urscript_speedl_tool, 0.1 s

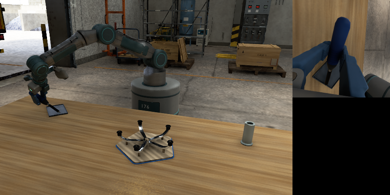R -564 439 1196, -22 84 49, 50 -33 80, 28. Base. Camera 1265, 0 34 94, 100 -1 0

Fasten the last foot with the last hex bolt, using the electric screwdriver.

speedl(in_tool([-0.027, 0.023, -0.097, 0.14, 0.16, -0.02]), a=5)
rq_move(255)
set_base([0.000, 0.000, 0.00])
